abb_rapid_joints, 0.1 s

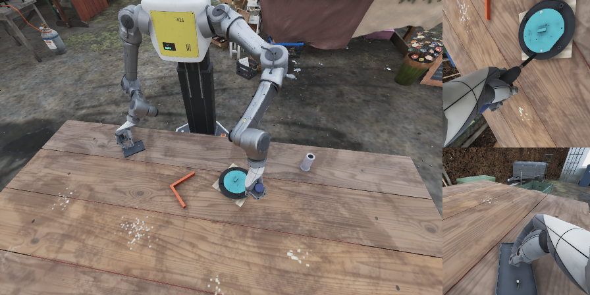R joints 6 21 -40 109 -25 -90 126, 554 -226 26, 49 18 -85, 30 -95 -3, 0, tips 19 44 122, 20 57 123, 7 48 68, -11 47 60. L joints 68 58 -83 68 70 -54 -48, 785 515 162, 23 73 -64, -36 68 64, 0, tips 24 -80 122, 25 -83 101, 6 -52 84, -12 -41 79. Torso joints 762. Base. Camera 1152 409 870, -62 -12 -78, -16 99 -2
T_ROB_R: MoveAbsJ [6.2,21.4,-40.5,108.7,-25.1,-90.5,125.8], vmax, fine, tool0;
T_ROB_R: g_MoveTo 0.0;
T_ROB_R: Set_thumb [18.7,44.4,122.1];
T_ROB_R: Set_index [19.6,56.8,123.4];
T_ROB_R: Set_middle [7.0,48.4,67.7];
T_ROB_R: Set_ring [-10.7,47.0,60.3];
T_ROB_L: MoveAbsJ [68.3,57.6,-83.0,68.2,70.0,-53.8,-47.9], vmax, fine, tool0;
T_ROB_L: g_MoveTo 0.0;
T_ROB_L: Set_thumb [24.5,-80.2,122.0];
T_ROB_L: Set_index [25.0,-82.6,100.6];
T_ROB_L: Set_middle [5.8,-52.4,83.9];
T_ROB_L: Set_ring [-12.3,-40.5,78.5];
Set_torso [761.7];
Set_base [0.0,0.0,0.0];

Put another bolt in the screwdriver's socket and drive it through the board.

T_ROB_R: MoveAbsJ [4.4,20.6,-42.6,110.5,-28.3,-89.8,126.6], vmax, fine, tool0;
T_ROB_R: g_MoveTo 0.3;
T_ROB_R: Set_thumb [19.5,50.7,119.6];
T_ROB_R: Set_index [20.5,51.6,120.9];
T_ROB_R: Set_middle [6.9,48.3,67.7];
T_ROB_R: Set_ring [-10.7,46.4,60.2];
T_ROB_L: MoveAbsJ [69.3,59.1,-82.7,73.7,68.5,-56.5,-43.7], vmax, fine, tool0;
T_ROB_L: Set_thumb [28.1,-95.8,109.2];
T_ROB_L: Set_index [24.6,-76.9,99.0];
T_ROB_L: Set_middle [5.7,-51.4,79.9];
T_ROB_L: Set_ring [-12.5,-41.7,72.6];
Set_base [0.0,-0.1,0.0];
